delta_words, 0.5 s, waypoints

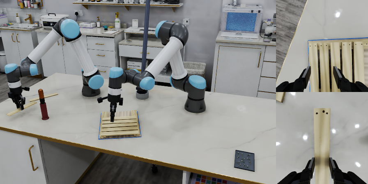R -827 837 1655, 1 100 0, 84 -1 -53, 36. L -165 792 1413, -12 99 -7, -4 7 100, 56. Camera 905, -1 41 91, 100 2 0

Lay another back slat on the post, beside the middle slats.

R right 56 up 121 near 13 tipaway 4 ccw 7 tipright 17 close 5 L left 43 up 75 away 107 tipnear 26 ccw 1 tipleft 24
